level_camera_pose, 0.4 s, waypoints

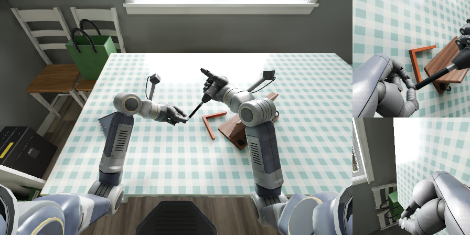R 105 332 452, -73 -21 65, 30 75 59, 0, tips 16 21 124, 21 27 114, 6 42 76, -10 38 74, -22 37 73. L 49 454 326, 88 35 -33, -6 -60 -80, 0, tips 17 -38 106, 19 -51 108, 7 -44 67, -10 -42 59, -21 -41 53. Base. Head 0 53. Camera 597, 0 80 60, 100 0 0
R526583363427479565530575559000t500500500i500500500m500500500r500500500l500500500 L512613332588535467494440420000t500500500i500500500m500500500r500500500l500500500 B500500500 E500500

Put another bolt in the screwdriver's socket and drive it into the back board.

R526583363427479565530576558000t507525493i504484485m500501497r500502492l501503487 Lt501497499i500502498
